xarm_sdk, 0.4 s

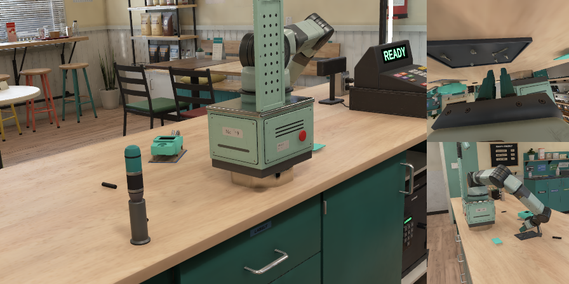R 229 -310 45, -27 74 -62, -94 -34 0, 15. Camera -1038 1251 552, 68 -69 -26, -72 -69 -5
arm.set_servo_cartesian([229.0, -310.2, 45.2, -180.0, 51.9, -70.3])
arm.set_gripper_position(139)

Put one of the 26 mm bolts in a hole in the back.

arm.set_servo_cartesian([229.0, -310.3, 32.8, -180.5, 51.9, -70.4])
